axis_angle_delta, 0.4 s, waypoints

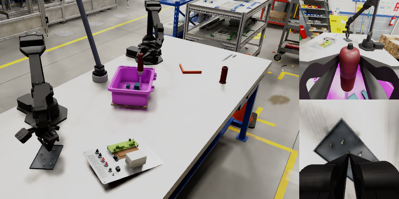R 310 -657 34, 1 -2 -100, 99 -14 1, 2. L 302 19 227, -2 -97 -25, -100 2 1, 35. Camera 1162 -1195 852, -47 72 -52, 83 56 3

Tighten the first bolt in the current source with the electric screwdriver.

right position: 0.0 0.0 0.0; gripper: 0.0
left position: 0.0 0.0 0.0; gripper: 2.5
